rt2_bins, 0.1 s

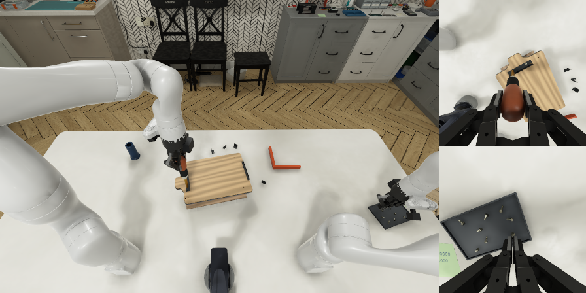R 237 -670 806, 0 0 -100, 8 100 0, 2. L 309 130 1024, -1 0 -100, 95 -31 -1, 34. Camera -84 -1 1581, 63 -1 -77, -1 -100 0

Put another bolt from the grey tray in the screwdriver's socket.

0 128 128 128 128 128 128 255 128 128 129 128 128 128 254
